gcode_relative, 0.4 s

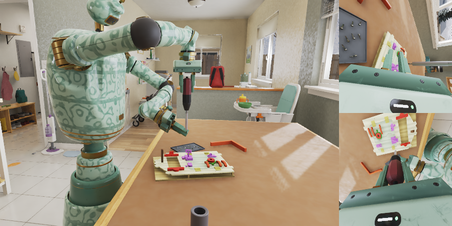R 468 -55 317, 1 0 -100, -96 -27 -1, 34. L 461 -5 115, 88 -14 -45, 25 -68 69, 16. Base. Camera 536 -992 410, -15 97 -20, 99 15 0

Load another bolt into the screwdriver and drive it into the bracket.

T1 G91 G1 X-37.1 Y-14.2 Z-52.1 A0.0 B0.0 C0.0 S24.4
T2 G91 G1 X4.6 Y25.5 Z-5.3 A-22.9 B23.7 C16.9 S10.6
